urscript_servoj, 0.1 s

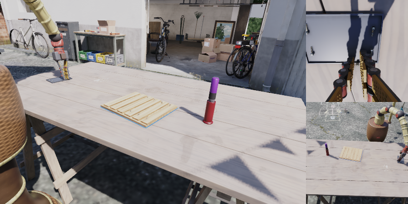R joints -24 52 23 64 -10 46 132, 672 249 25, -3 -16 -99, 98 -18 0, 12. Torso joints 265. Base. Camera -214 -897 437, 82 40 -41, 45 -89 4
servoj([-0.4218, 0.9163, 0.3985, 1.1123, -0.1820, 0.8087, 2.3077])
rq_move(233)
set_torso([0.265])
set_base([0.000, 0.000, 0.0000])

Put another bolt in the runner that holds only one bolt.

servoj([-0.4231, 0.9184, 0.3996, 1.1121, -0.1826, 0.8075, 2.3096])
rq_move(237)
set_base([0.000, 0.000, 0.0002])
